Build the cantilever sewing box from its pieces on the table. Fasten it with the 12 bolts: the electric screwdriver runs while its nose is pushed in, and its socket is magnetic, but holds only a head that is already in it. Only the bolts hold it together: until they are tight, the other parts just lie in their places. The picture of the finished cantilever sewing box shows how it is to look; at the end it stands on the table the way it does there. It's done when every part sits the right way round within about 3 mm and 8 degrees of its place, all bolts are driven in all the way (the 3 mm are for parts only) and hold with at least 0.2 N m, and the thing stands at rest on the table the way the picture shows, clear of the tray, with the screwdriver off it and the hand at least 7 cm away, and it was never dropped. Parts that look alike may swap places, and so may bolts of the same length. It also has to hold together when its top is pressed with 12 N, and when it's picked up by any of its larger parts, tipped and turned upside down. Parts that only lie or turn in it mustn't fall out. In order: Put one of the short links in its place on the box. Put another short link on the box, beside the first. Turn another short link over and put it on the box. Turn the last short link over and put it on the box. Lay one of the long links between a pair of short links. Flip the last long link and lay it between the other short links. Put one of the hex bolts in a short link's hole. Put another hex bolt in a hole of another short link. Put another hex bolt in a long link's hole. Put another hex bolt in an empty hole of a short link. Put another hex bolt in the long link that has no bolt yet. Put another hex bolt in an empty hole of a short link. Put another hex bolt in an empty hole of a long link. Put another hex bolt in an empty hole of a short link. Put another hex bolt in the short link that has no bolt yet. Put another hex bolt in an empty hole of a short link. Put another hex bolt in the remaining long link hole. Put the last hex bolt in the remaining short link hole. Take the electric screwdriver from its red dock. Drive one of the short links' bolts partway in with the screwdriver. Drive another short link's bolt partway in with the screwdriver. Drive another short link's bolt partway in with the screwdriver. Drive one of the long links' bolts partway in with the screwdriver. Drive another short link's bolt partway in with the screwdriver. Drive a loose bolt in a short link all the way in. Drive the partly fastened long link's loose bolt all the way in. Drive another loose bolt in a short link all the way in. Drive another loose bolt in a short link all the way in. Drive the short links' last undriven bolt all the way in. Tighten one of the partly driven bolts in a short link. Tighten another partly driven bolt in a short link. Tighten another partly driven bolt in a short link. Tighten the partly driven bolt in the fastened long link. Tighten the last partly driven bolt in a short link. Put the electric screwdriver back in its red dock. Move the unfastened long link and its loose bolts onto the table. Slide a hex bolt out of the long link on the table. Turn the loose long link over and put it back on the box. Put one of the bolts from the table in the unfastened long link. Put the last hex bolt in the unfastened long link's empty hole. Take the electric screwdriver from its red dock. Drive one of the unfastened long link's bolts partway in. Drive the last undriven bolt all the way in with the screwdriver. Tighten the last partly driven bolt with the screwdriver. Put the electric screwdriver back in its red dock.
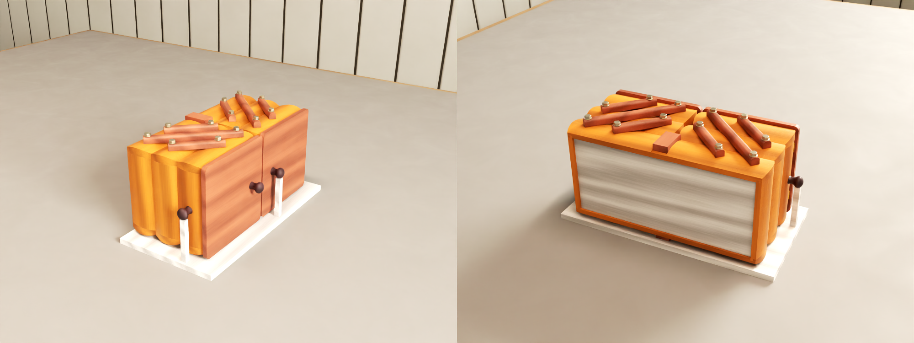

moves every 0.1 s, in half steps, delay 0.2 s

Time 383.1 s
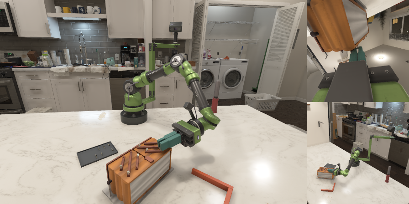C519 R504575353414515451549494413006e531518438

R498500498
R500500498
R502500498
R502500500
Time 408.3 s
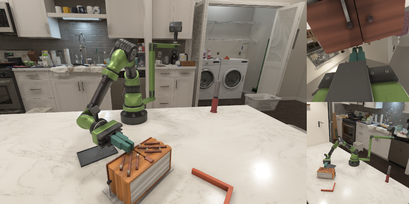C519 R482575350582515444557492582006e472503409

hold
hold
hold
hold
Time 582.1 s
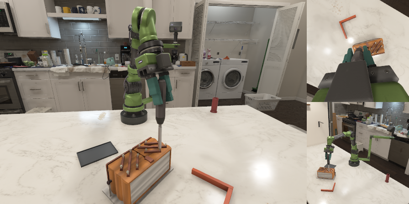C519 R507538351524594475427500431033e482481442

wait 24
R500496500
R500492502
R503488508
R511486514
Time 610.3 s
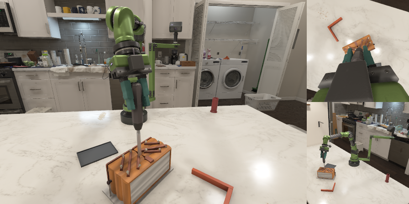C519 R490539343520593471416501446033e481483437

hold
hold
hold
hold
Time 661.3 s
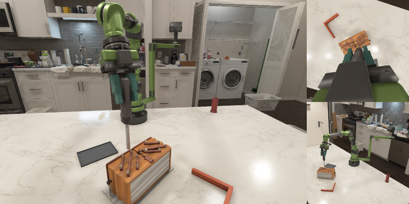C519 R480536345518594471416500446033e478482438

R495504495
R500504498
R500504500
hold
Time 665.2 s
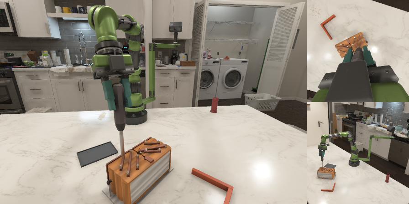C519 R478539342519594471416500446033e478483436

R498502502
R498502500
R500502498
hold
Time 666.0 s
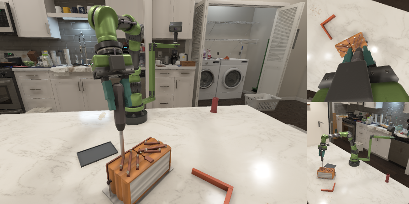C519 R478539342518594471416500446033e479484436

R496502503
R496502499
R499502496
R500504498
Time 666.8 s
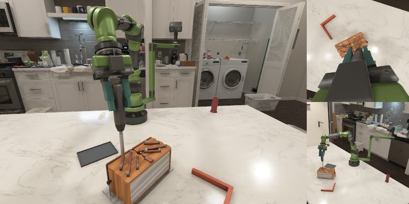C519 R478540342519594471416500446033e478483436

hold
R500508500
R498510500
hold
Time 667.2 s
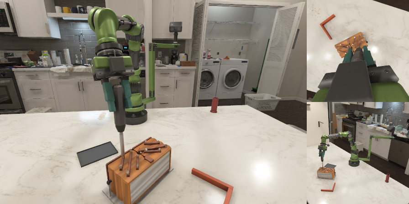C519 R478540342519594471416500446033e478483436

R500508500
hold
hold
hold
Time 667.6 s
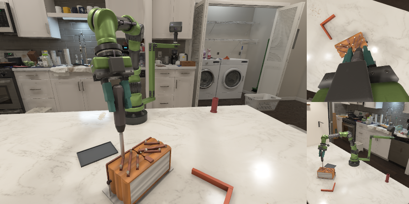C519 R478540342519594471416500446033e478483436

hold
hold
hold
hold
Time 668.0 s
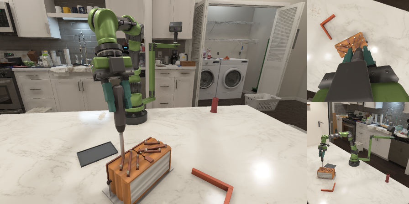C519 R478540342519594471416500446033e478483436

hold
R500508500
hold
R500504500
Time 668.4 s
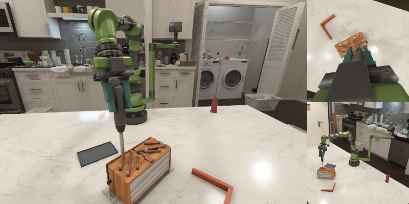C519 R478540342519594471416500446033e478483436

R500500500
R498502498504500499500
R497504494
R501504496504500501500
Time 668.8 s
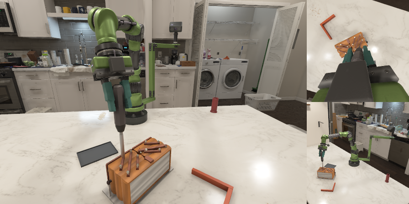C519 R478540342519594471416500445033e478483436

R510502500501500506500
R509502506497500507500
R504502509494500501500
R495504507495500497500
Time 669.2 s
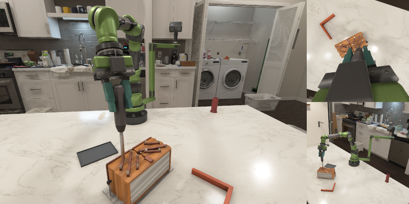C519 R479540342517594471416498446033e479484436

R492502501499500494500
R496500499503500495500
R504500497504500501500
R506500499
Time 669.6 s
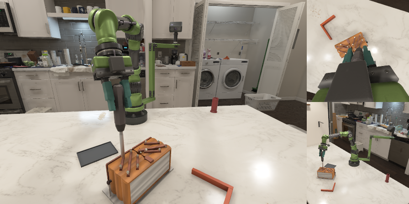C519 R478540343520593470416500446033e478483437

R502500500
hold
hold
hold
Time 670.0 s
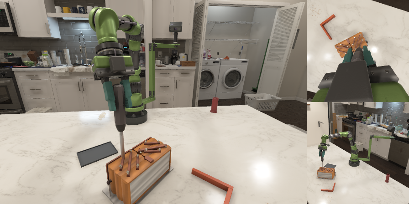C519 R478540342518594471416499446033e478483436

hold
hold
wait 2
R500496500
R500492500
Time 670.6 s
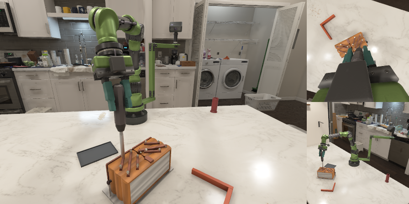C519 R478540342518594471416499446033e478483436

R500490500
R500488500
R500492500
hold
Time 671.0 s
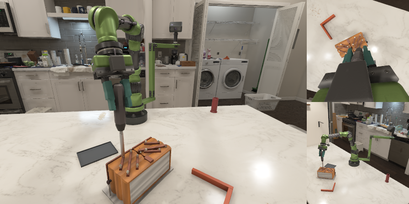C519 R478539342518594471416500446033e478483436

hold
hold
hold
hold
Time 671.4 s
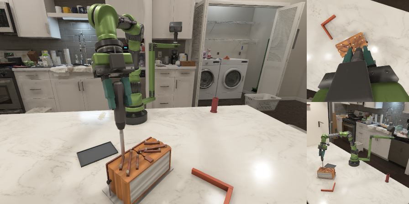C519 R478538342519594471416500446033e478483436

hold
hold
hold
hold
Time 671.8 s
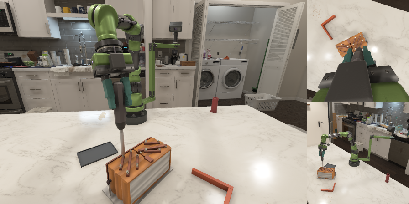C519 R478538342519594471416500446033e478483436

hold
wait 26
R500496500
R500494500
R499488492
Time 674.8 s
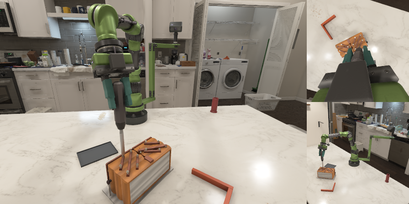C519 R478538342519594471416500446033e478483436

R499482484
R502484469
R505488452
R503492453
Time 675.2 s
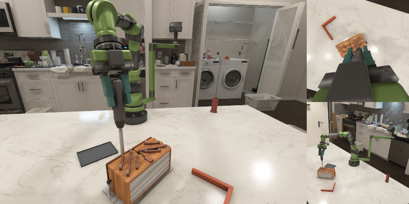C519 R478536341519594471416500446033e478484434

R502494465
R503496481
R501498494500500502500
hold
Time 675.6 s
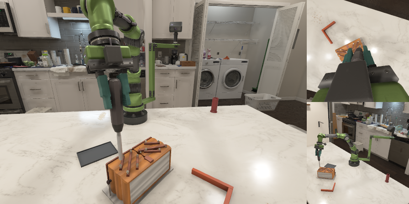C519 R479534331519594471416500446033e479490424

hold
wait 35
R498500502
R497508507
R496514509
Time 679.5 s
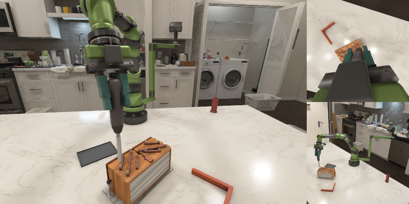C519 R479534331518594472416500446033e479491423

R497512507500500498500
R498504502
R500502500
hold
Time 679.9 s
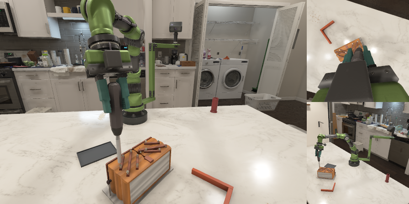C519 R478537332519594471416500446033e479490425

R500502500
R500502498
hold
R500500500
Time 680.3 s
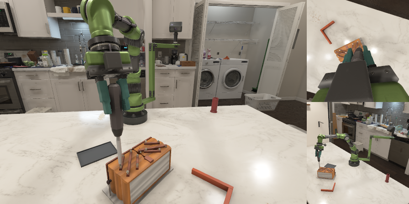C519 R478537332519594471416500446033e479490425

hold
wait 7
R498500500
R498504500
R500508500
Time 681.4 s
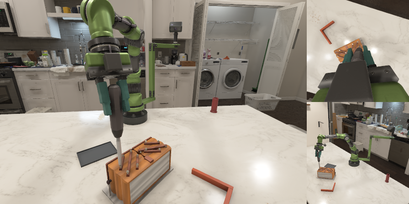C519 R478538332519594471416500446033e479490425

R502510500
R502514500
R500514500
hold
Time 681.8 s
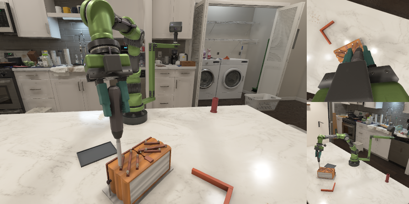C519 R478539332519594471416500446033e479490425

R500510500
R502508500
R502502500
R500500500
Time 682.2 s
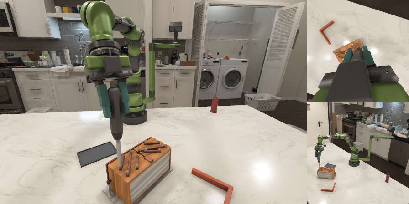C519 R478539332519594471416500446033e479490425

R500502500
R500502500
hold
hold
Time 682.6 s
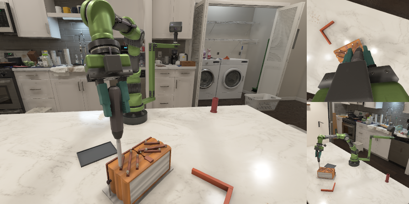C519 R478539332519594471416500446033e479490425

hold
hold
hold
hold
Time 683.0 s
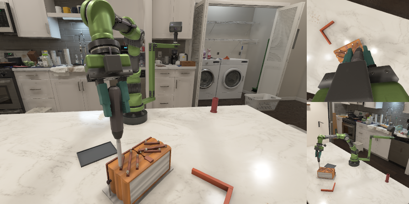C519 R478539332519594471416500446033e479490425

hold
hold
hold
hold
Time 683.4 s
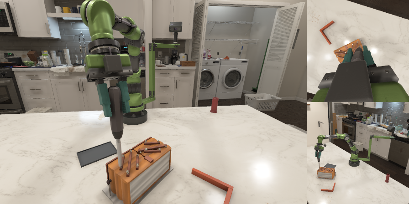C519 R478539332519594471416500446033e479490425

hold
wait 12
R502502500500502500500
hold
R500502502
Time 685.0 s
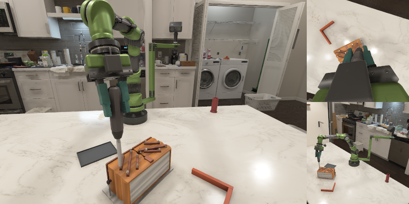C519 R478539332519594471416500446033e479490425

R498502502
R498502500500502500500
R498504498
R500504498
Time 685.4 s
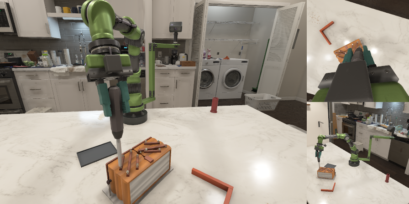C519 R478539332518594470416500447033e479489426

R502504498500502502500
R504504499
R502504502
R499502504500502500500
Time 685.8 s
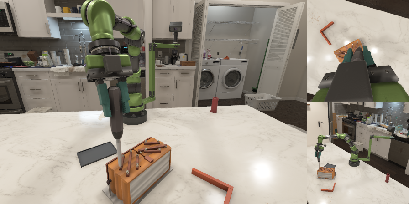C519 R478539331518594471415500448033e479490425

R496502503
R498506500
R500510498
R502512498502502502500
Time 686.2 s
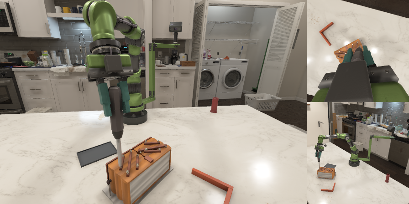C519 R478539332518594469414499449033e479489426

R502514498
hold
R500508500
R500508502
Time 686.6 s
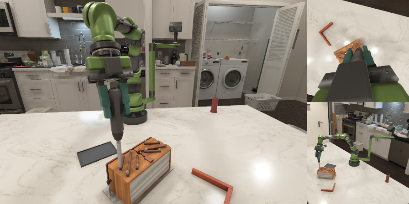C519 R478540331517594470414500450033e480489426

hold
R500508500
hold
hold
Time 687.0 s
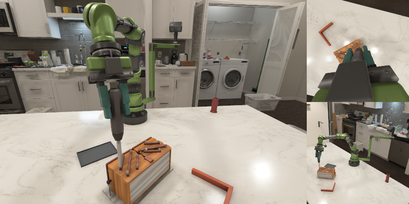C519 R478540332517594470414499450033e480489426

hold
R500508500
hold
hold
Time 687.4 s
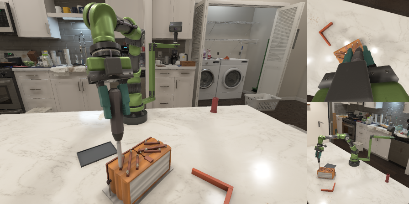C519 R478540332517594470414500450033e480489426

R500508500
hold
hold
R500508500
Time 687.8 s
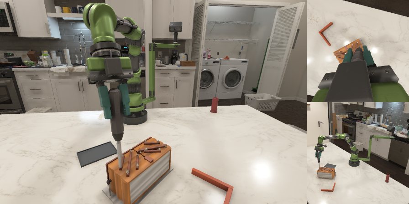C519 R478540332517594470414500450033e480489426

hold
hold
R500508500
hold
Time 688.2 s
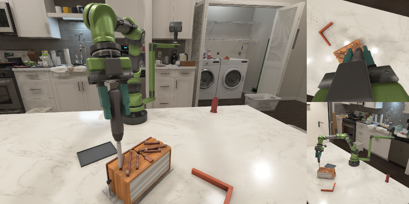C519 R478540332517594470414500450033e480489426

R498510500
hold
hold
hold
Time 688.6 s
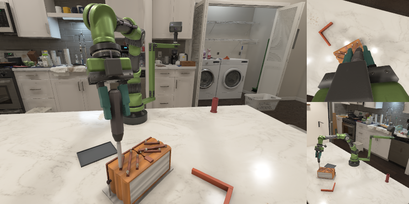C519 R478541332517594470414500450033e480489426

R500508500
hold
hold
R500508500
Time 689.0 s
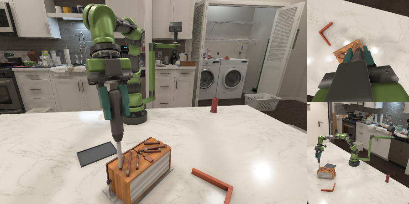C519 R478541332517594470414500450033e480489426

hold
hold
hold
R500508500
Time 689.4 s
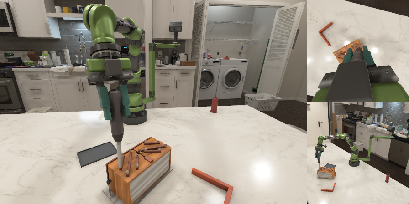C519 R478541332517594470414500450033e480489426

hold
hold
R500508500
hold
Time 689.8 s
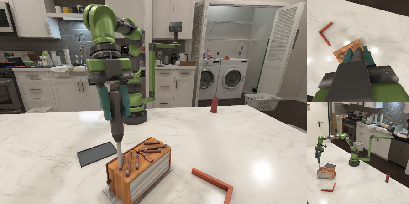C519 R478541332517594470414500450033e480489426

hold
R500508500
hold
hold
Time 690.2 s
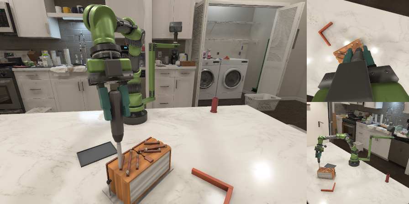C519 R478541332517594470414500449033e480489426

hold
hold
hold
hold
